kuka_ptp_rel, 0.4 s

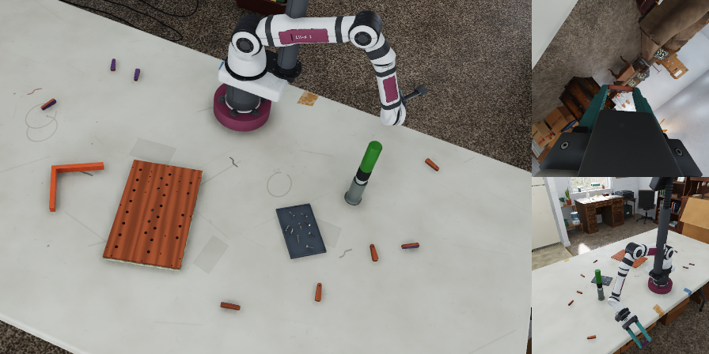R joints -95 62 94 58 81 54, -260 402 63, -91 -7 -40, -27 -64 72, 46. Camera 1062 356 1255, -56 -13 -82, -37 92 11

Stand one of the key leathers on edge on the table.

PTP_REL {A1 -1.07, A2 -5.33, A3 -4.87, A4 -30.99, A5 2.76, A6 25.62}
GRIP(36.3)
